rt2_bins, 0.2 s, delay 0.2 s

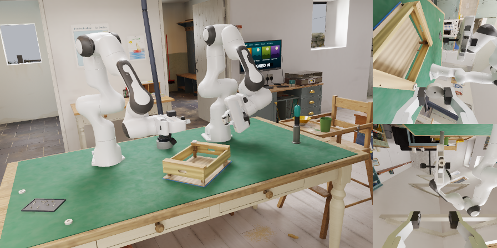R 458 -45 281, 0 100 0, -100 0 0, 44. L 428 192 234, -1 -94 -34, 0 -34 94, 27. Camera 1746 -580 650, -89 37 -27, 40 91 -6

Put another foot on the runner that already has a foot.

0 128 128 128 128 128 128 114 135 93 138 111 129 128 255
